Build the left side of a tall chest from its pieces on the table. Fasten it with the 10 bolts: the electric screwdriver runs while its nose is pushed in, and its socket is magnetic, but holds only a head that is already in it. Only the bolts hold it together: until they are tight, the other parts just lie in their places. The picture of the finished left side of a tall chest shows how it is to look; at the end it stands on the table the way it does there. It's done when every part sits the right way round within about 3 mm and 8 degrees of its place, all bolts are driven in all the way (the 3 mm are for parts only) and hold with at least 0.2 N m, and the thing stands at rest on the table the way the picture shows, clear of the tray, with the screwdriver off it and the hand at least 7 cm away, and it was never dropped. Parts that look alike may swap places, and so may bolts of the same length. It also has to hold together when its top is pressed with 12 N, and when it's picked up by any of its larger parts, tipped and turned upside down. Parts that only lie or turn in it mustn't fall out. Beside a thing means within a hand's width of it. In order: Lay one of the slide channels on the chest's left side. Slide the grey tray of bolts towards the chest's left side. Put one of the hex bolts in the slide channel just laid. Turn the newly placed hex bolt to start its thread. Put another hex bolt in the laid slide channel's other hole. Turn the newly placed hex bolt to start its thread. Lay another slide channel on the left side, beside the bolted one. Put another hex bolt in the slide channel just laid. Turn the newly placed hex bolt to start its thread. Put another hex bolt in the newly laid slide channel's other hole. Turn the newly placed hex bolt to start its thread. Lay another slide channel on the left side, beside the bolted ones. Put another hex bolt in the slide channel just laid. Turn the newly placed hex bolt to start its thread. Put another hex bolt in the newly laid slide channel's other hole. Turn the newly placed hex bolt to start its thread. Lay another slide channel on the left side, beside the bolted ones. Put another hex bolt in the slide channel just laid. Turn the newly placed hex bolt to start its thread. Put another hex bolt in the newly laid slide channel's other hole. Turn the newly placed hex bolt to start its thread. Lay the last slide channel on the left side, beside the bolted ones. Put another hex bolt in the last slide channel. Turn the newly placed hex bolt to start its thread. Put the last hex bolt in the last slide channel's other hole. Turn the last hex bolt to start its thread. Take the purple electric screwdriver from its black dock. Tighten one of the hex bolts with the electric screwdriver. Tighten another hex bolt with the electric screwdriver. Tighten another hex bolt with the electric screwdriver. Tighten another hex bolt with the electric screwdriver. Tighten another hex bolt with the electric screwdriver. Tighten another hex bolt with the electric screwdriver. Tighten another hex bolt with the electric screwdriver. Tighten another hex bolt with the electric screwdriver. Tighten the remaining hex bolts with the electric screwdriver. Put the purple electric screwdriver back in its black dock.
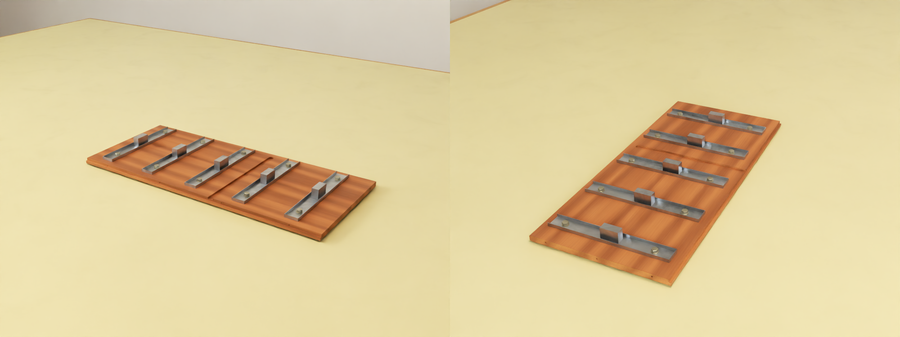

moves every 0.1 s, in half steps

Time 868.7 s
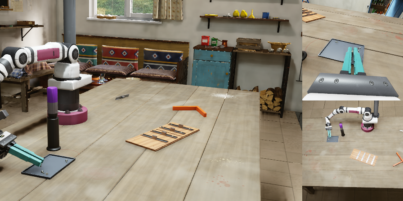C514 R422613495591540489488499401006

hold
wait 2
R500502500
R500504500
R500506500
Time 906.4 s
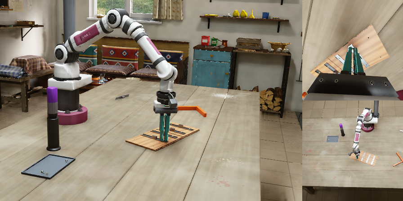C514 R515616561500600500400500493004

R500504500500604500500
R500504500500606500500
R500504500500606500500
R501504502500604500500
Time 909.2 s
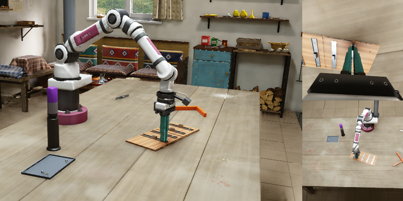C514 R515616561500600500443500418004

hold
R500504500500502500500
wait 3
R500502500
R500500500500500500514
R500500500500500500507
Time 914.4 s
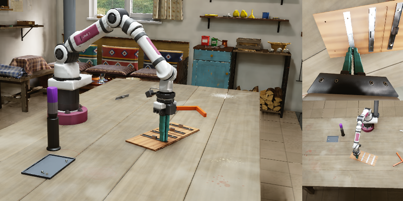C514 R515616561501600499582499557004

R500504500500600500500
R500504500500600500500
R500504500502600499500
R500504500502600499500
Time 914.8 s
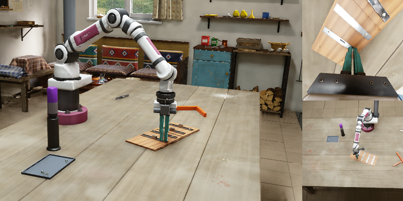C514 R514616561501600500599499484004

R500506500500600500500
R500504500499600498500
R500504500499600498500
R500504500500600500500
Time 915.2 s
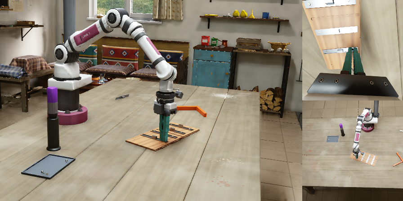C514 R514616561501600499561499421004

R500504500502600499500
R500504500502600499500
R500504500500600500500
R500506500500600500500
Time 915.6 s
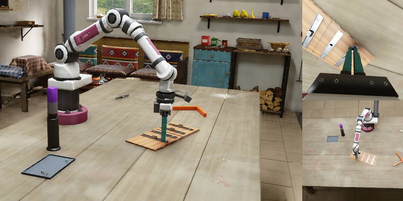C514 R514616561500600500490500401004

R500504500500600500500
R500504500500588500500
R500504500500550500500
hold
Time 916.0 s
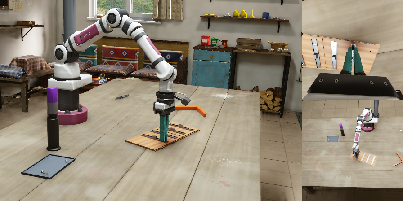C514 R515616562500600500443500418004

hold
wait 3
R500502500
R500498500
hold
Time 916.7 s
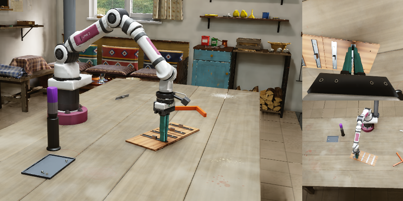C514 R515616562500600500443500418004

hold
R500498500
hold
hold
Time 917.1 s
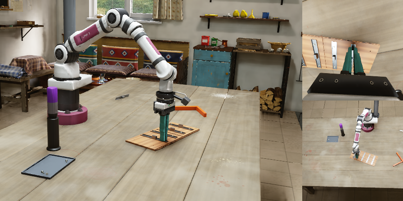C514 R515615562500600500443500418004

hold
hold
hold
hold
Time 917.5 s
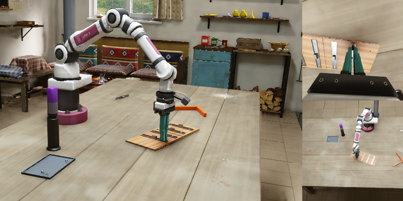C514 R515615562500600500443500418004

hold
hold
hold
hold
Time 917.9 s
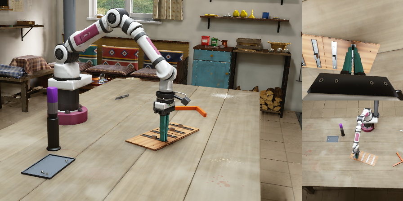C514 R515615562500600500443500418004

hold
hold
hold
hold
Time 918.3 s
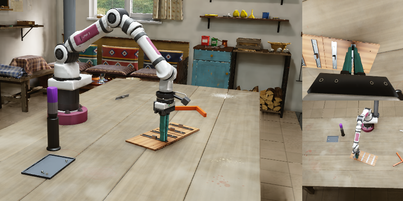C514 R515615562500600500443500418004

hold
hold
hold
hold
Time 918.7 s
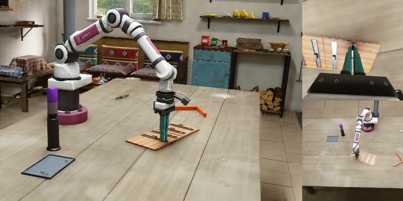C514 R515615562500600500443500418004

hold
hold
hold
hold
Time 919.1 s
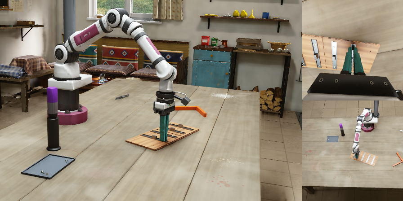C514 R515615562500600500443500418004

hold
hold
hold
hold
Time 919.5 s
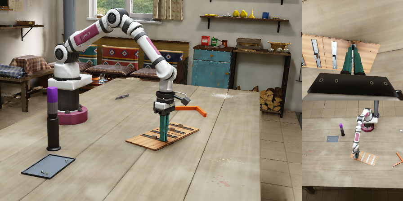C514 R515615562500600500443500418004

hold
hold
hold
hold
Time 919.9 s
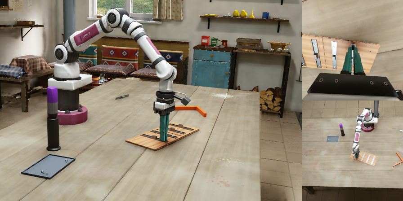C514 R515615562500600500443500418004

hold
hold
hold
hold
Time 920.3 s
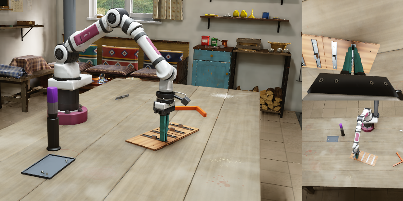C514 R515615562500600500443500418004

hold
hold
hold
hold
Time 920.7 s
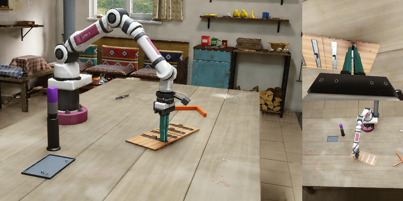C514 R515615562500600500443500418004

hold
hold
hold
hold
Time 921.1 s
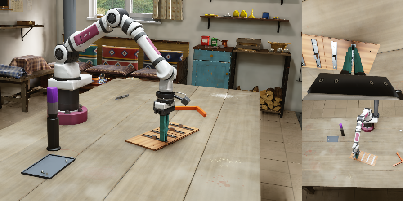C514 R515615562500600500443500418004

hold
hold
hold
hold
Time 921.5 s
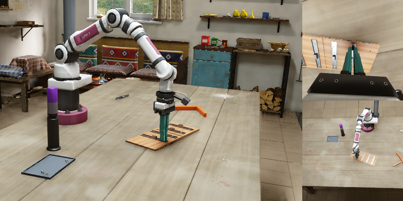C514 R515615562500600500443500418004

hold
hold
hold
hold
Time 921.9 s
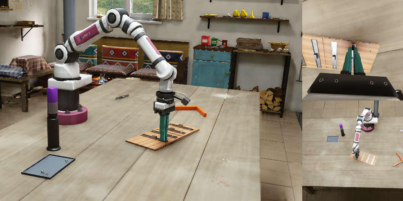C514 R515615562500600500443500418004

hold
hold
hold
hold
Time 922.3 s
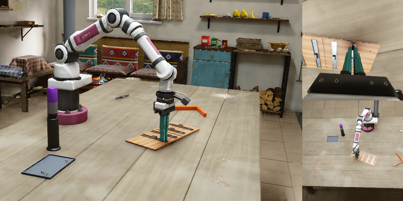C514 R515615562500600500443500418004

hold
hold
hold
hold
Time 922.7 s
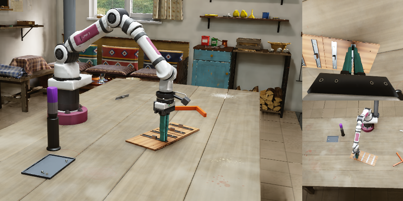C514 R515615562500600500443500418004

hold
hold
hold
hold
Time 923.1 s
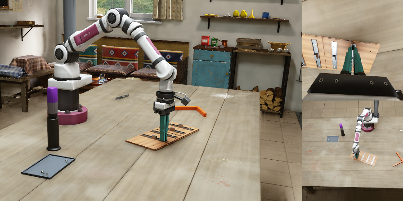C514 R515615562500600500443500418004

hold
hold
hold
hold
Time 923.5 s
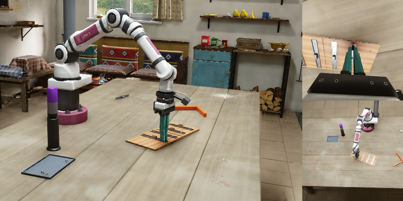C514 R515615562500600500443500418004

hold
hold
hold
hold
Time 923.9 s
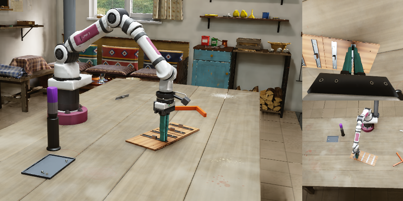C514 R515615562500600500443500418004

hold
hold
hold
hold
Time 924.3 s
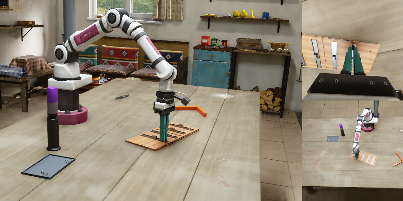C514 R515615562500600500443500418004

hold
hold
hold
hold
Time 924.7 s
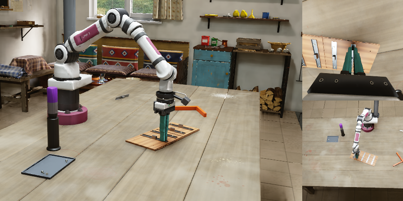C514 R515615562500600500443500418004

hold
hold
hold
hold
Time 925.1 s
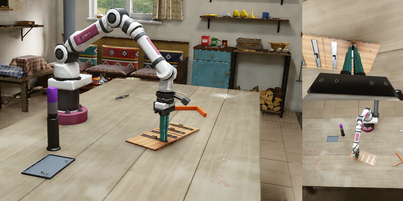C514 R515615562500600500443500418004

hold
hold
hold
hold
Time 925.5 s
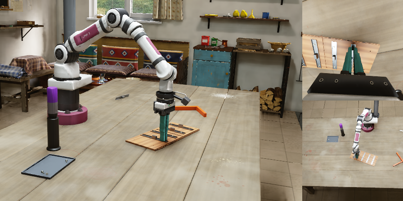C514 R515615562500600500443500418004

hold
hold
hold
hold
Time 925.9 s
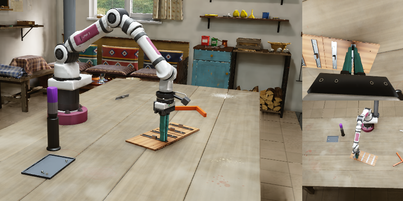C514 R515615562500600500443500418004

hold
hold
hold
hold
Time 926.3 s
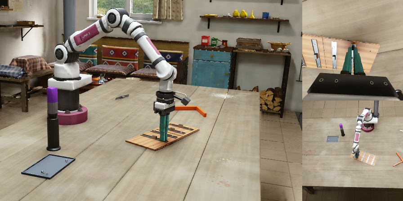C514 R515615562500600500443500418004

hold
hold
hold
hold
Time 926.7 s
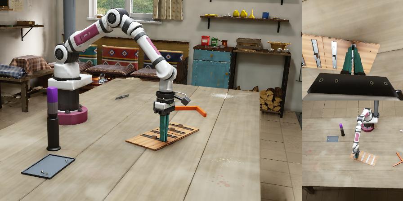C514 R515615562500600500443500418004

hold
hold
hold
hold
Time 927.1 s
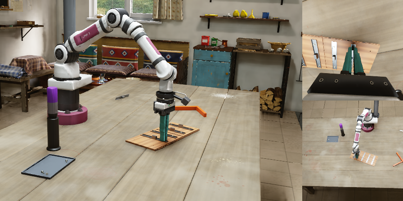C514 R515615562500600500443500418004

hold
hold
hold
hold
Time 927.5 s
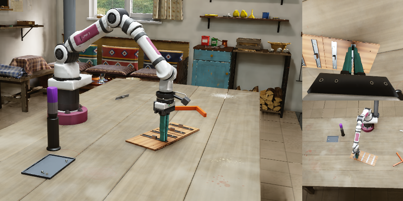C514 R515615562500600500443500418004

hold
hold
hold
hold
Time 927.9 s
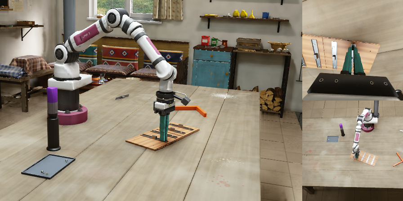C514 R515615562500600500443500418004

hold
hold
hold
hold
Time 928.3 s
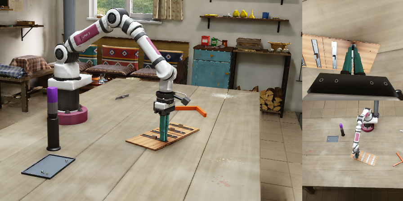C514 R515615562500600500443500418004

hold
hold
hold
hold
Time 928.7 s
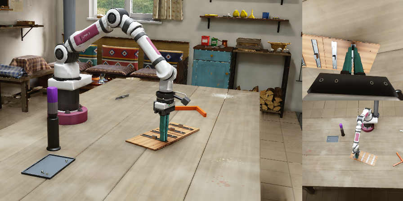C514 R515615562500600500443500418004

hold
hold
hold
hold
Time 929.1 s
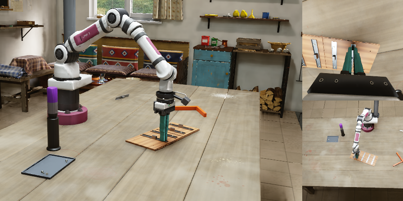C514 R515615562500600500443500418004

hold
hold
hold
hold
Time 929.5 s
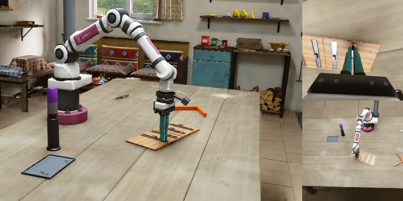C514 R515615562500600500443500418004

hold
hold
hold
hold
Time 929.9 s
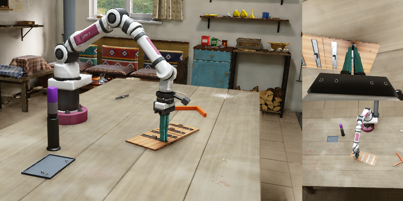C514 R515615562500600500443500418004

hold
hold
hold
hold
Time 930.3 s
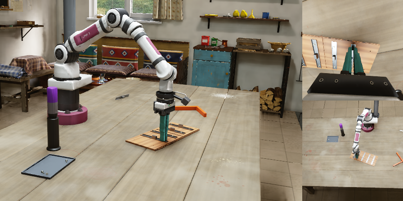C514 R515615562500600500443500418004

hold
hold
hold
hold
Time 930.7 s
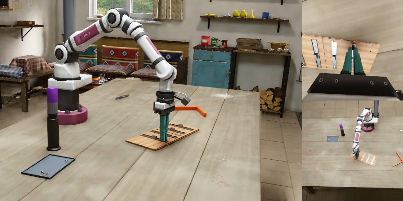C514 R515615562500600500443500418004

hold
hold
hold
hold
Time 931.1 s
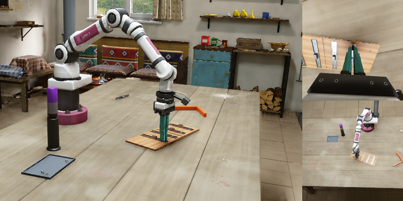C514 R515615562500600500443500418004

hold
hold
hold
hold
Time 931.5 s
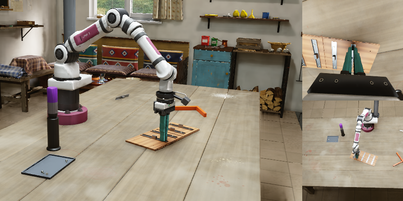C514 R515615562500600500443500418004

hold
hold
hold
hold
